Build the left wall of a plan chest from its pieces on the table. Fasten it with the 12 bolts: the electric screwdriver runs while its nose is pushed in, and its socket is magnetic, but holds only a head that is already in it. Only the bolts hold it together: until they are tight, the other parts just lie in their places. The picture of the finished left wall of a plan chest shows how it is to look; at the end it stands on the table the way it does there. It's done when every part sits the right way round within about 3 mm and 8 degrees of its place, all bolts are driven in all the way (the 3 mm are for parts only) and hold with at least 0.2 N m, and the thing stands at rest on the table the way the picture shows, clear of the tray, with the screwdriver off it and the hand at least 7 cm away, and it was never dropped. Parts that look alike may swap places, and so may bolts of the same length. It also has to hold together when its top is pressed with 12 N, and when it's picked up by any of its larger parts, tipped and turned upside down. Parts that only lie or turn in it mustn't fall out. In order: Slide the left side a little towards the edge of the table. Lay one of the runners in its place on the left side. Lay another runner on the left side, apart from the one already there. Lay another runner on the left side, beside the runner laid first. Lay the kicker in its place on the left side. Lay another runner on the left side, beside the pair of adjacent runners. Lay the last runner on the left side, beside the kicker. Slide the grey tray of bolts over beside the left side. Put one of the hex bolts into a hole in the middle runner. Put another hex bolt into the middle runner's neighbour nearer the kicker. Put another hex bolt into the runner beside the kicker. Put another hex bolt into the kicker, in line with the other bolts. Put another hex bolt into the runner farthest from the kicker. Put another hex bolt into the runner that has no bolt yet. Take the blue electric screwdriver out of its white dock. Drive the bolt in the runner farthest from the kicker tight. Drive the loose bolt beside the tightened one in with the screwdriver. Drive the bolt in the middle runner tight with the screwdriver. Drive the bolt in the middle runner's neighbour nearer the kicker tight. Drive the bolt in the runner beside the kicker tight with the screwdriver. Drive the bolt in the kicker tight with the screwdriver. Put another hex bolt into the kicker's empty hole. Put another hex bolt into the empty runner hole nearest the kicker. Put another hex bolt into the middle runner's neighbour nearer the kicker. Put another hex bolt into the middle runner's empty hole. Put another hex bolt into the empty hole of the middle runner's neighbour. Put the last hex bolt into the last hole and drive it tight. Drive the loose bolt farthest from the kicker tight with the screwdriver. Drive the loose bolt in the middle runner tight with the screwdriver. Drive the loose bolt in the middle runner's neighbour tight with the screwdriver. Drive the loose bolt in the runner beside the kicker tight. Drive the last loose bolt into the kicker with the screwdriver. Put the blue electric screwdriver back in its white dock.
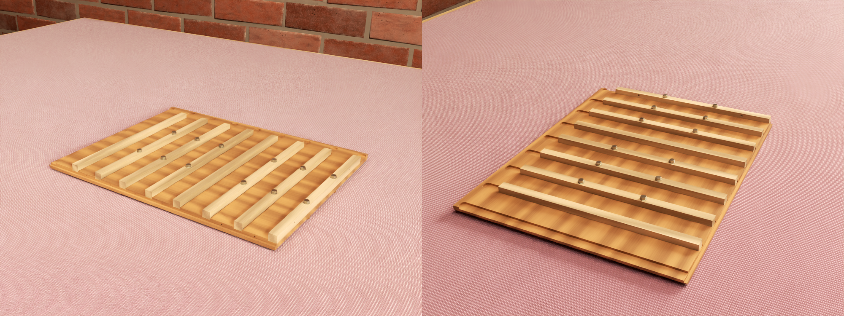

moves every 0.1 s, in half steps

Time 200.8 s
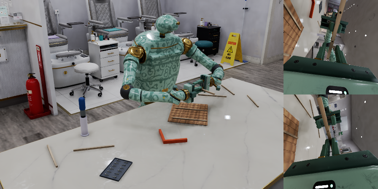C522 R592651655579499562499400500008e479650643 L582651665421499439501400500030e646655769

L503500505
L510500507
L520500515e498510520
R499500502498500499500 L533500523
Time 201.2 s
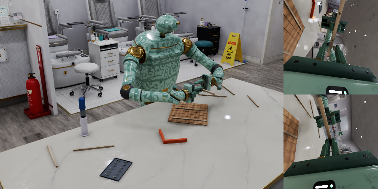C522 R592651655579499562499400500008e479650643 L586651668421499439501400500030e646656771

R497506501483500495500 L544502533e499510542
R496512499462498488500 L553500540e498512547
R494518500444494485500 L545498537504500493500
R492522500433492481500 L535494530509500484500
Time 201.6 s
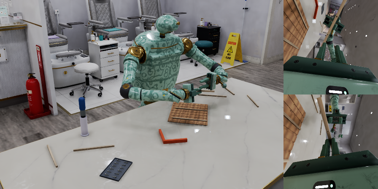C522 R591654655578512562489406531008e479649642 L596651675421504439497400498030e647656781

R490522499427488479500 L542486534517500474500
R490522499427482479500 L556482547524500464500
R490524499427478479500 L566478556528502458500
R488524498429476480500 L570480558530502459500
